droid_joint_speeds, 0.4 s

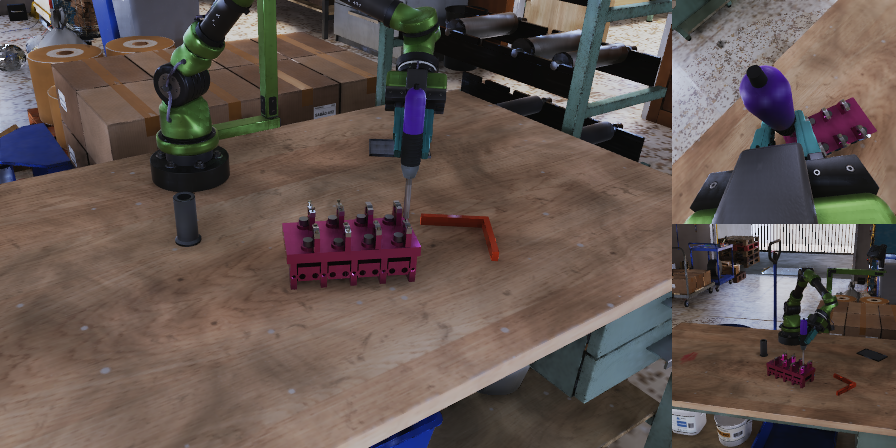R joints -32 34 -1 74 -71 75 71, 548 161 233, 56 -46 -69, -64 -77 -1, 31. Camera 1270 -463 631, -72 49 -49, 55 84 2

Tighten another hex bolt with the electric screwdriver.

[0.00, 0.01, 0.00, 0.01, 0.00, -0.02, 0.02, 1.00]
